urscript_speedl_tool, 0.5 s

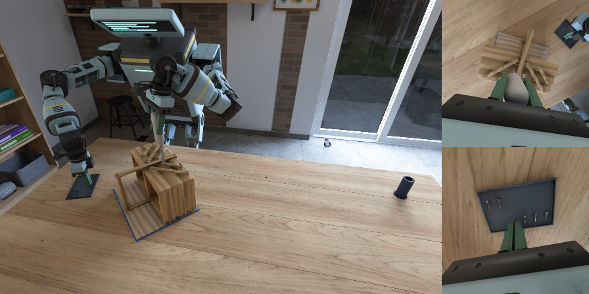R -568 675 774, 0 100 0, -24 0 97, 2. L -218 385 711, -20 97 -15, -61 0 80, 33. Base. Camera 1468, 0 54 84, 100 0 0

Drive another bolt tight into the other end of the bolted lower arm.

speedl(in_tool([0.000, 0.000, 0.000, 0.00, 0.00, 0.00]), a=5) # right
rq_move(245) # right
speedl(in_tool([0.004, 0.002, 0.001, 0.00, 0.00, 0.00]), a=5) # left
rq_move(255) # left
set_base([0.000, 0.000, 0.000])
